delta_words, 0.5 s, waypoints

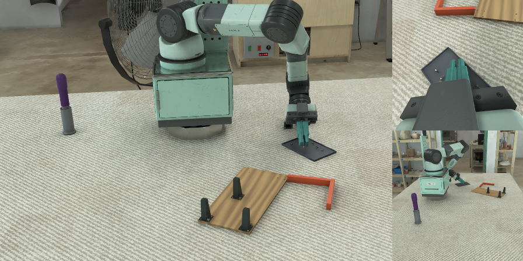R 302 805 1615, -2 59 -80, -100 -1 2, 5. Camera 840, -2 42 91, 100 4 0

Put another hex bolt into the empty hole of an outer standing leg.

R left 74 up 40 near 161 tipaway 19 cw 26 tipright 8 open 1
